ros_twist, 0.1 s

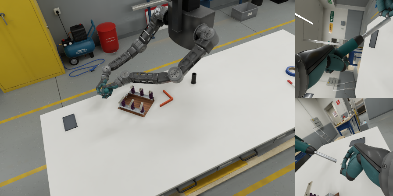R 702 -169 121, 11 87 -48, 99 -15 -4, 0, tips 18 39 106, 20 51 108, 7 44 66, -10 42 59. L 760 -5 239, 68 45 -58, -71 60 -37, 0, tips 36 -63 103, 20 -36 69, 5 -35 68, -9 -32 63. Base. Camera 1077 1098 1340, -36 -60 -71, -81 58 -8

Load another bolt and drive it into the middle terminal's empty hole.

right_twist: {linear: {x: 0.000, y: 0.000, z: 0.000}, angular: {x: 0.00, y: 0.00, z: 0.00}}
right_gripper: {position: 0.000}
right_thumb: {thumb_x: 0.000, thumb_y: 0.000, thumb_z: 0.000}
right_index: {index_x: 0.000, index_y: 0.000, index_z: 0.000}
right_middle: {middle_x: 0.000, middle_y: 0.000, middle_z: 0.000}
right_ring: {ring_x: 0.000, ring_y: 0.000, ring_z: 0.000}
left_twist: {linear: {x: -0.001, y: -0.004, z: -0.003}, angular: {x: 0.00, y: 0.00, z: 0.00}}
left_gripper: {position: 0.000}
left_thumb: {thumb_x: 0.000, thumb_y: 0.000, thumb_z: 0.000}
left_index: {index_x: 0.000, index_y: 0.000, index_z: 0.000}
left_middle: {middle_x: 0.000, middle_y: 0.000, middle_z: 0.000}
left_ring: {ring_x: 0.000, ring_y: 0.000, ring_z: 0.000}
cmd_vel: {linear: {x: 0.000, y: 0.000}, angular: {z: 0.00}}
